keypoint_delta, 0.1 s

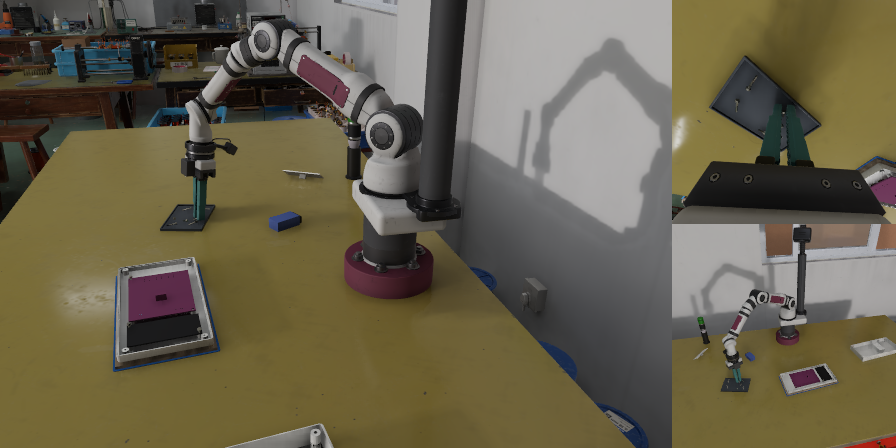R -324 527 1239, -10 99 -8, 61 0 -79, 7. Camera 1303, 0 41 91, 100 0 0

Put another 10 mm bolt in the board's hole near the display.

R500500500503499495495499505
